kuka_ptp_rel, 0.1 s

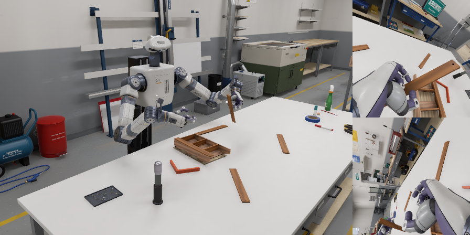R joints 24 31 10 103 88 -69 75, 581 -233 305, 10 99 14, 90 -3 -43, 23, tips 17 21 106, 17 73 108, 6 44 74, -10 41 66, -21 40 59. L joints 37 42 -15 104 82 -72 60, 570 167 251, -13 -88 -45, -97 1 26, 11, tips 17 -29 106, 18 -65 107, 6 -45 63, -10 -43 56, -22 -41 51. Torso joints 630. Base. Camera 1551 -1438 815, -63 70 -33, 74 67 3

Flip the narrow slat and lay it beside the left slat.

R: PTP_REL {A1 0.24, A2 -0.72, A3 -1.30, A4 0.95, A5 -1.53, A6 0.83, A7 1.25}
L: PTP_REL {A1 -0.06, A2 -2.22, A3 -0.43, A4 0.75, A5 -1.60, A6 1.83, A7 4.23}
L: GRIP(0.0)
